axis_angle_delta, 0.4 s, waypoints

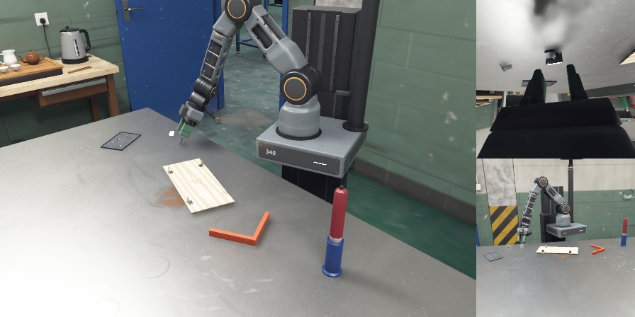R 133 -438 820, 37 -35 -86, 70 72 0, 38. Base. Camera 1324 462 1477, -77 -43 -47, -48 88 -2

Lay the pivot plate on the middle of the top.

position: -0.6 0.6 -3.9; rotation: -0.01 -0.04 -1.00 0.8
